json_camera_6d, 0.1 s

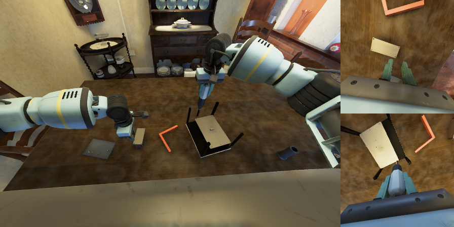R 166 -100 556, 0 64 77, -100 4 -4, 33. L -186 109 559, 0 64 76, 6 76 -64, 24. Base. Camera 632, 0 -64 -77
{"right": {"position": [0.166, -0.100, 0.556], "rotation": [0.058, 0.771, -0.634, -0.998, 0.041, -0.040], "gripper": 0.033}, "left": {"position": [-0.186, 0.109, 0.559], "rotation": [0.998, -0.049, 0.040, 0.063, 0.763, -0.643], "gripper": 0.024}, "base": [0.000, 0.000, 0.000]}

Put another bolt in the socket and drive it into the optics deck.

{"right": {"position": [0.166, -0.100, 0.556], "rotation": [0.058, 0.771, -0.634, -0.998, 0.041, -0.040], "gripper": 0.022}, "left": {"position": [-0.186, 0.110, 0.558], "rotation": [0.998, -0.049, 0.040, 0.063, 0.763, -0.643], "gripper": 0.024}, "base": [0.000, 0.000, 0.000]}
